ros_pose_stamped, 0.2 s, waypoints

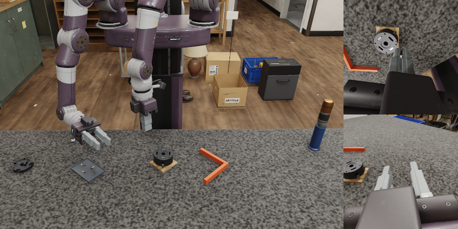R 468 -197 133, 68 71 -17, 73 -66 17, 36. L 414 -42 165, -1 5 -100, -83 -56 -2, 4. Base. Camera 1277 28 748, -85 2 -53, 2 100 0
right_pose: {position: {x: 0.4681, y: -0.1966, z: 0.1330}, orientation: {x: -0.676, y: -0.360, z: -0.611, w: 0.202}}
right_gripper: {position: 0.0360}
left_pose: {position: {x: 0.4144, y: -0.0417, z: 0.1649}, orientation: {x: -0.882, y: 0.470, z: 0.015, w: 0.022}}
left_gripper: {position: 0.0037}
base: {forward: 0.0000, left: 0.0000, turn_left: 0.000}

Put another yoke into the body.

right_pose: {position: {x: 0.4854, y: -0.2369, z: 0.1259}, orientation: {x: -0.730, y: -0.335, z: -0.588, w: 0.096}}
left_pose: {position: {x: 0.4159, y: -0.0298, z: 0.1595}, orientation: {x: -0.792, y: 0.610, z: 0.025, w: 0.030}}
left_gripper: {position: 0.0000}
